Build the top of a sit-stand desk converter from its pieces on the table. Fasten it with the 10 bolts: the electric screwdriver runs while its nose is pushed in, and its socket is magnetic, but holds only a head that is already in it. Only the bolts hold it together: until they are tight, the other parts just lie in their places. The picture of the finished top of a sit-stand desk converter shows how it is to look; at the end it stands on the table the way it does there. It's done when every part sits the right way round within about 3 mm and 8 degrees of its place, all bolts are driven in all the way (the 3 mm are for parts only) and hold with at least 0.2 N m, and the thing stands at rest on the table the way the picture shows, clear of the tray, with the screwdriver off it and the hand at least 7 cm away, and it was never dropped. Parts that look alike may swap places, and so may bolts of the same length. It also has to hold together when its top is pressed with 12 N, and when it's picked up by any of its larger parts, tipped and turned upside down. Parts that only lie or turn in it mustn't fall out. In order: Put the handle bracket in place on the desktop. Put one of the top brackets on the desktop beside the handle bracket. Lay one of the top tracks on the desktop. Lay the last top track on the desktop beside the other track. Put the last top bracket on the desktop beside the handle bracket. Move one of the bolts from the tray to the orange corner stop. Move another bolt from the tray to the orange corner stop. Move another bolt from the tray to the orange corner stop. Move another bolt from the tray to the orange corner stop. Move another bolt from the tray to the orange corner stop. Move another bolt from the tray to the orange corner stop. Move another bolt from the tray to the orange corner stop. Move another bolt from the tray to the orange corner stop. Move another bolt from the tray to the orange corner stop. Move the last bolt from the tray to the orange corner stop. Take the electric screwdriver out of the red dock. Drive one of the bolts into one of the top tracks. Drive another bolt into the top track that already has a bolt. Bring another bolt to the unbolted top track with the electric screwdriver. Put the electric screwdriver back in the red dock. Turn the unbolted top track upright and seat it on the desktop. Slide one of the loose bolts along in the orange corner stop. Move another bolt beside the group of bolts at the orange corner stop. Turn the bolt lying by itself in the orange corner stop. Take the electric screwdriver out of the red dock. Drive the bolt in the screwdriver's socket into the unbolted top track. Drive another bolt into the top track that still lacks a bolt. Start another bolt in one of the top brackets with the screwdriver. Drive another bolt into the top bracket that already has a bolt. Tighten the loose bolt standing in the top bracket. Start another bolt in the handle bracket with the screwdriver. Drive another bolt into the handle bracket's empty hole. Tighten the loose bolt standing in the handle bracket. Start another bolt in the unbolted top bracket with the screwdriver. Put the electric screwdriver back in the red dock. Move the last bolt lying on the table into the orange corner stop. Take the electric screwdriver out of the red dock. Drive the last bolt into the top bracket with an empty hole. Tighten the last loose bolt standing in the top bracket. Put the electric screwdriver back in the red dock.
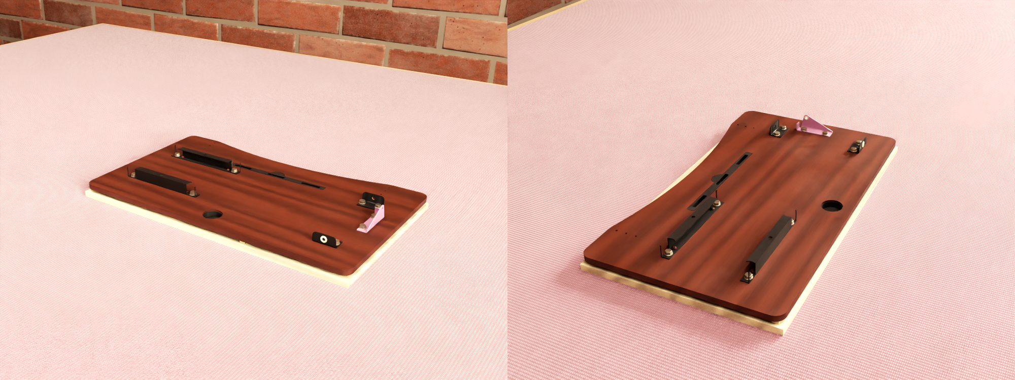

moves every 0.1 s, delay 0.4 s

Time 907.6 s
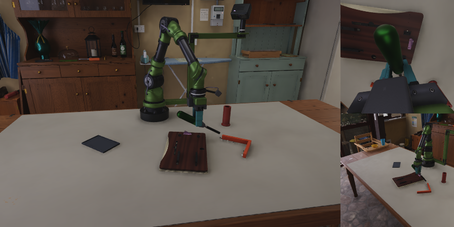C521 R531607485502600498479503598032e499503542

R508500481500482500500
R509500481500482500500
R511501482499482500500
R512501483499482500500
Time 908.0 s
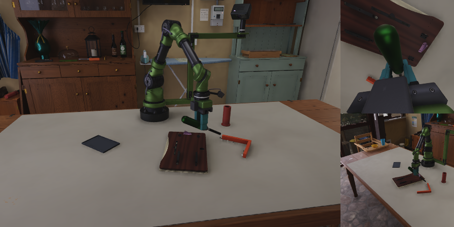C521 R534607476502600499454502589032e502506535

R513501484500483500500
R513501485500483500500
R512502488500485500500
R510504491500488500500
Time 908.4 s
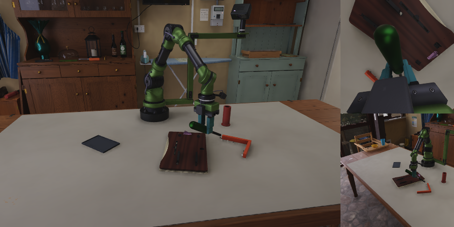C521 R538608468502600499431502572032e504510528

R508505493499491500500
R505505496499494500500
R503503498500497500500
hold
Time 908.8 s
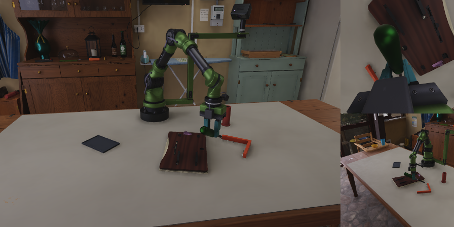C521 R544609462502600501416502554032e507516522

hold
hold
hold
hold
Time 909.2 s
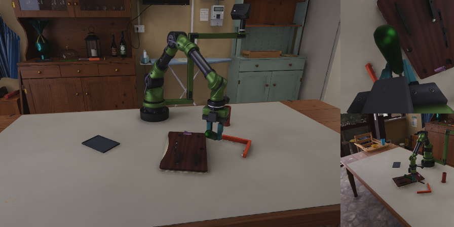C521 R546611460502600501411502546032e508518519

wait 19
R501500501
R502503503
R503506503
R502505502
R501504502
R501503502
hold
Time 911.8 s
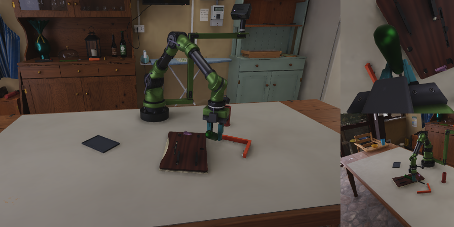C521 R546612461502600501412502547032e509518519

R500501500
hold
hold
hold
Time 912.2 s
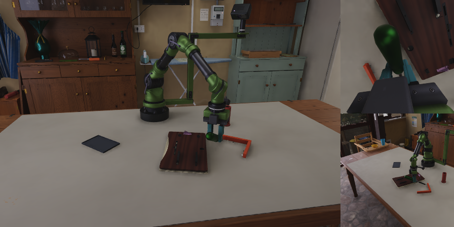C521 R547614462503600501412502547032e509519519

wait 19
R500500500498499500500
R500498500
R500497500497498498500
R500498499496495494500
R501498498495493490500
R501498498494493488500
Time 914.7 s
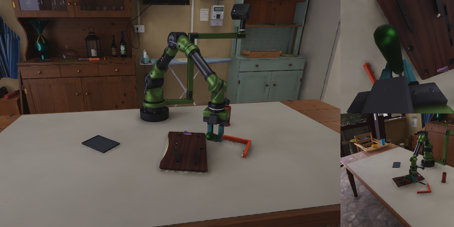C521 R547614462503600501411503546032e509519519

R501498499493492487500
R501499499493492487500
R501499499493492488500
R500499499494493489500
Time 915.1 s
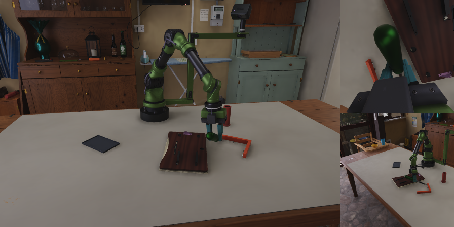C521 R547614462514599495409515538032e505516520

R500499499495495492500
R501500500497497496500
R501502502
hold
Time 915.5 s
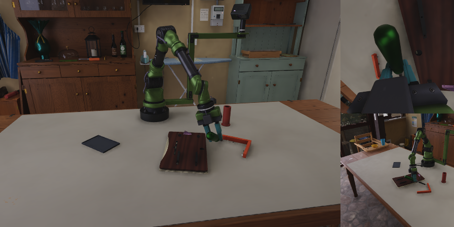C521 R548614462534593488410536525032e496512520

R499502500499500500500
hold
hold
hold
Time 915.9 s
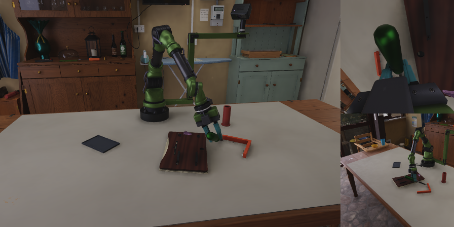C521 R548614462540591487411542520032e491512519

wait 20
R500500500
R500499500499500502500
R500498500500501504500
R499498499502503507500
R499498499504505509500
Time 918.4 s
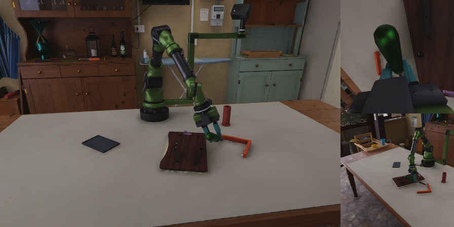C521 R548614462541590487412543521032e491512519

R500499499505507511500
R500499499506508512500
R499498500506508512500
R499499500506507512500
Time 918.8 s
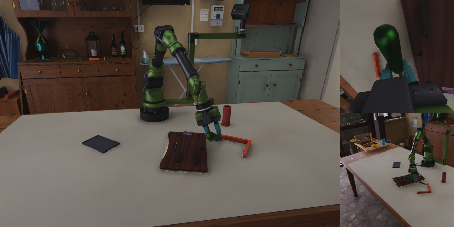C521 R548614462533594488410535524032e494512520

R499499499505506511500
R499499499504505509500
R500500501503503505500
R501502501501501502500
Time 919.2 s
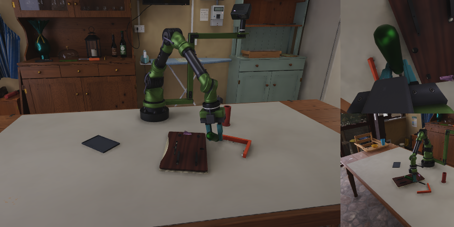C521 R547614462515599495409516537032e503515521

hold
hold
hold
hold
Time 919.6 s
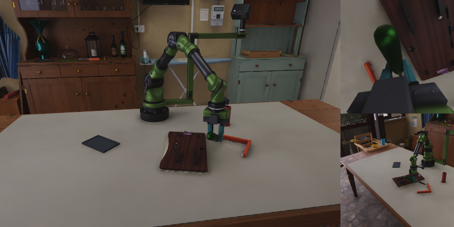C521 R547614462504600500410503544032e509518519

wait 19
R501500501
hold
R501500502
R501500502
R502500502
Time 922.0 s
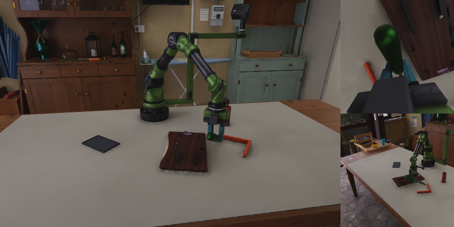C521 R547614462504600501410503544032e509519519

R501500502
R501500503
R501500503
R501499501
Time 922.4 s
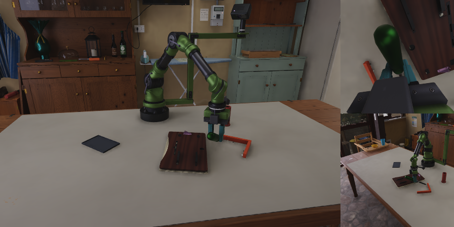C521 R548614463504600501410503544032e509518519

R501499501
R501498501
hold
R501498501
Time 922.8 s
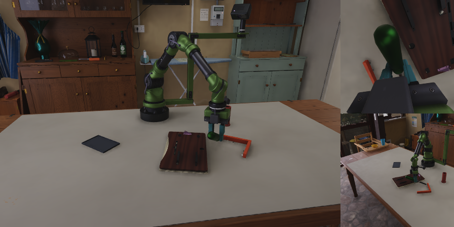C521 R548614464504600500410503544032e509518520

hold
R501498501
hold
hold
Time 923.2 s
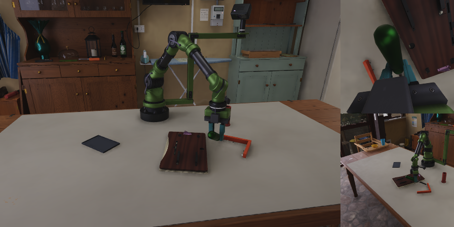C521 R549614464503600500410503544032e510518521

R500499500
R499500499
R498500497
R498499495
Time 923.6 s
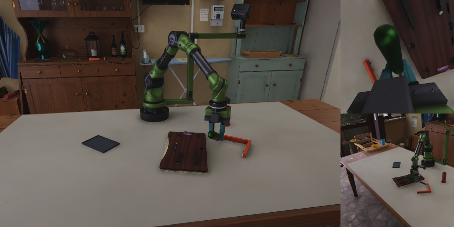C521 R549614464503600499410503543032e510518521

R498499495
hold
hold
hold
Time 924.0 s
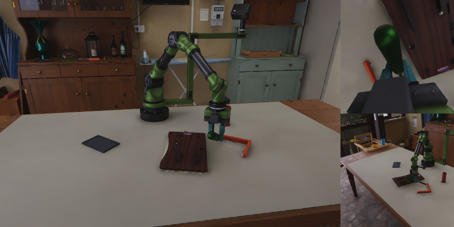C521 R548614463504600500410503544032e509518520

hold
Re504500503
hold
hold
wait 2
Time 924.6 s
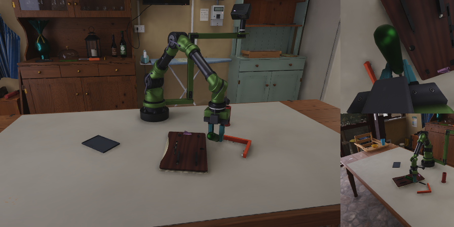C521 R548614462504600500410503544032e509518519

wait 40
R500498500500501501500
R500498500501502502500
R499498500502502504500
R499499499503503506500
R500499500503505508500
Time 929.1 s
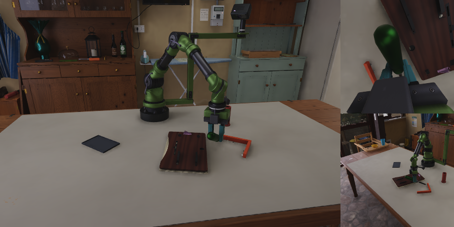C521 R548614462504600500410503544032e510519520

R500499500503505508500
R499499500503504507500
R500500501
R501502501
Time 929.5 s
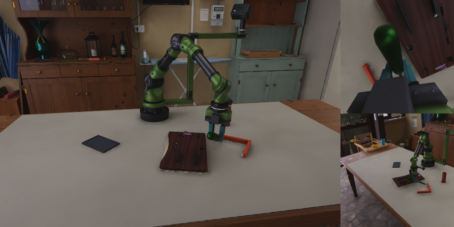C521 R547614462496600504412495548032e513521519

hold
hold
hold
hold
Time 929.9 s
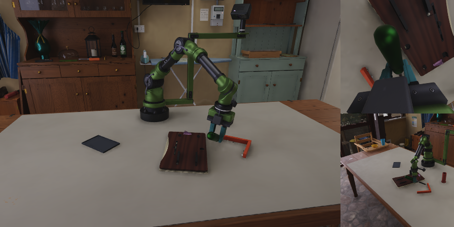C521 R547614462489599508415486552032e516525518

hold
hold
hold
hold
hold
R500500500
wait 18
R500498500498499499500
R501497500497498497500
R501498499496495493500
R501499498496493491500
R501498498496494491500
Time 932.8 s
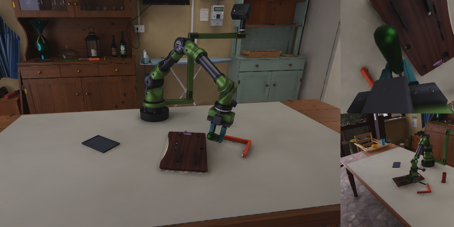C521 R547614463490599508415487551032e516525518

R501499499496496493500
R501501500
R501501500499499499500
hold
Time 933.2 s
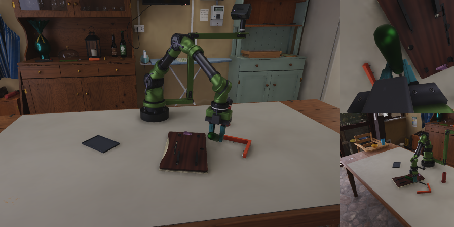C521 R548614462500600502411499545032e513521519

hold
hold
hold
hold
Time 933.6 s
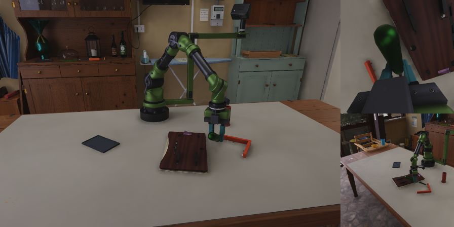C521 R548614462505600500409505542032e510519520

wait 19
R500500500
hold
hold
R500499500499499500500
R500498500498499499500
R500497499497497496500
R500498499496495492500
R500498499495494490500
R500498499495494491500
R500499499496495493500
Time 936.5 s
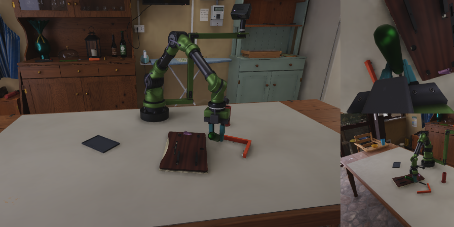C521 R549614462507600498409507541032e510518520

R501501500
R501501501
R500501501500500500500
hold
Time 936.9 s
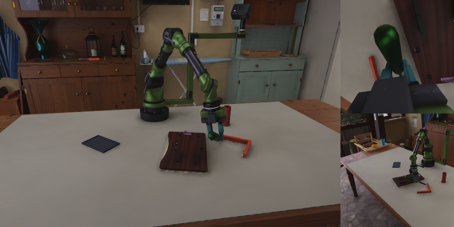C521 R549614462520598492408521531032e504514521

R500500500
hold
hold
hold
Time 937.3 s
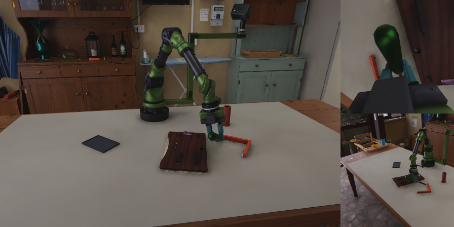C521 R549614462523597493408524530032e502514521

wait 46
R500500501
R500500502
R501500503
R501499502
R501499502
R501499502499500500500
hold
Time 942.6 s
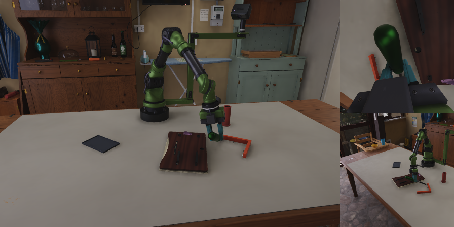C521 R549614463522597493408524530032e502514521

R500498500
hold
R501498500
R500498500
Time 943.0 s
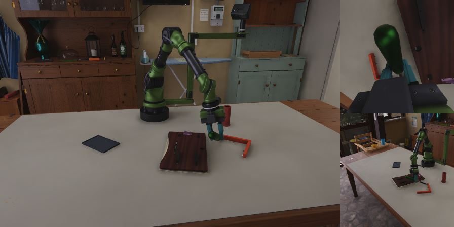C521 R549614464522597492408524530032e502513522

R500498500
R500498500
hold
hold
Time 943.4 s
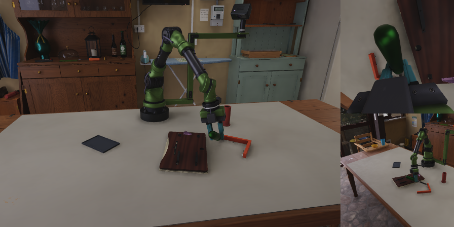C521 R550614464522597492408524530032e502513522

R500500499
R499500497
R497500495
R497499495
R498499497
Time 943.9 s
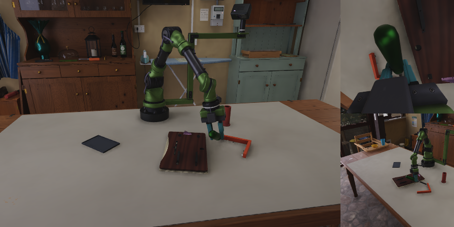C521 R550613464522597492408524530032e502513522

hold
hold
hold
hold
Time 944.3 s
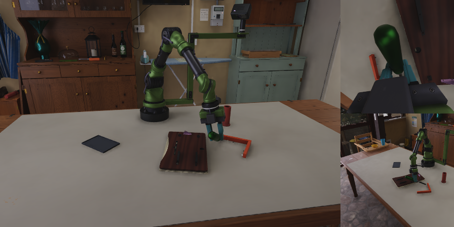C521 R549614462522597492408524530032e502514521

hold
hold
hold
hold
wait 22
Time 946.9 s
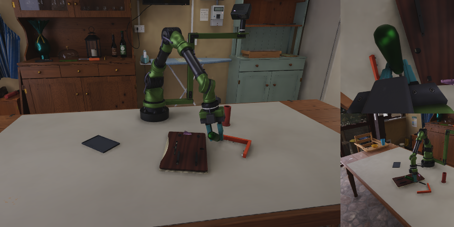C521 R548614462522597492408524530032e502514521

hold
hold
hold
hold
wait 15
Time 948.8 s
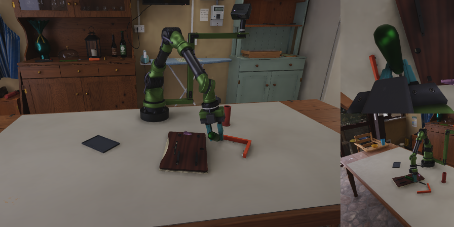C521 R548614462522597492408524530032e502514521

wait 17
R500496498
R499491497
R497488496500503500500
R496488497500506501500
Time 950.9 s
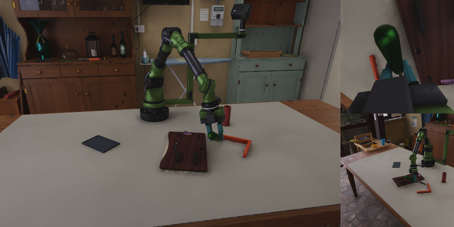C521 R548614462522597492408524530032e502514521

R494488497500510502500
R493489496500513503500
R491491494501516504500
R490492495501517505500
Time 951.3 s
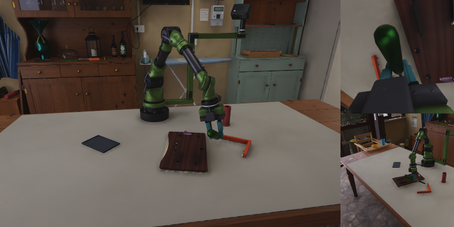C521 R548610461522597492409523533032e502513522

R489492495499517505500
R489491494498517505500
R490491494498517507500
R490490494497516508500
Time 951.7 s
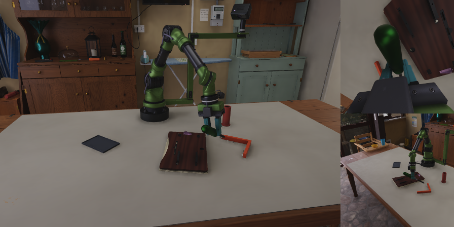C521 R544606459515598489417519552032e503512525

R490490495496515509500
R490489496495515510500
R491488496495514511500
R491488496496513512500
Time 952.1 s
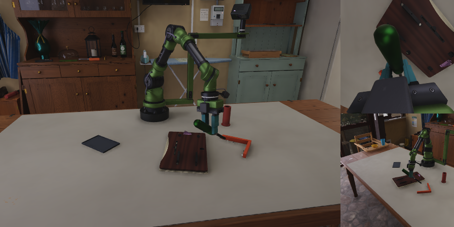C521 R540602456502599484431513572032e506511528

R491488496496512512500
R491488497495512513500
R491489497495511514500
R492490497496510515500
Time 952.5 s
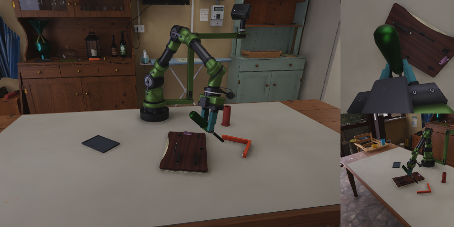C521 R535598454483596479447509584032e512513531

R492491497496510515500
R493491498496509516500
R493492499497508516500
R493494499497508516500
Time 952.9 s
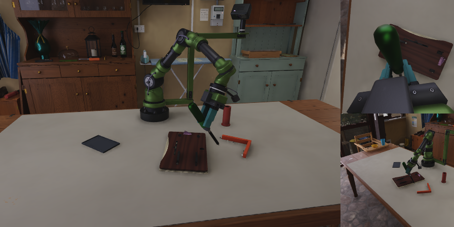C521 R531593453460589478461506592032e519517532

R493495499497508516500
R493496499498507516500
R494498499499506515500
R495499499499505513500
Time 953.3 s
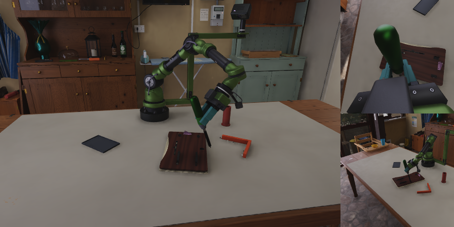C521 R528589452437575481473503596032e528525530

R497500499499503509500
R498501499499502506500
R499501500500501504500
hold
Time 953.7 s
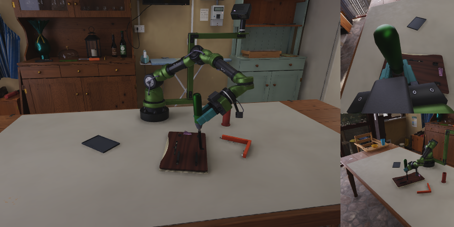C521 R525588452420558486483500599032e535536527

hold
hold
hold
hold
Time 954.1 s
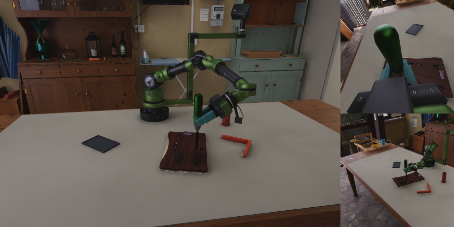C521 R524589452415551488486499599032e537542525

hold
hold
hold
hold
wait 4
